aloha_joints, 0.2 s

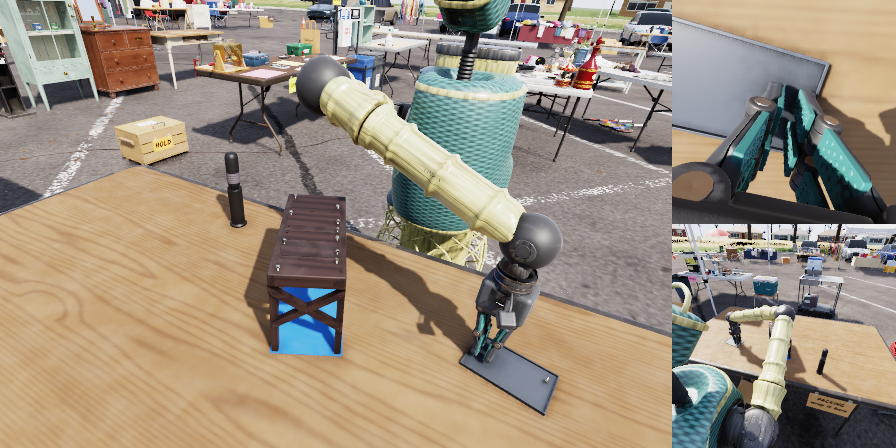R joints 113 2 67 88 -66 -70 -87, 699 233 31, 3 -1 -100, -27 -96 0, 12. Torso joints 434. Base. Camera 1244 162 564, -77 -36 -53, -45 89 5
[1.970, 0.026, 1.164, 1.527, -1.159, -1.229, -1.522, 0.11, 0.434, 0.000, 0.000, 0.000]

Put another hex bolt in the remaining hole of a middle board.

[1.972, 0.019, 1.153, 1.524, -1.153, -1.220, -1.472, 0.11, 0.434, 0.000, 0.000, 0.000]
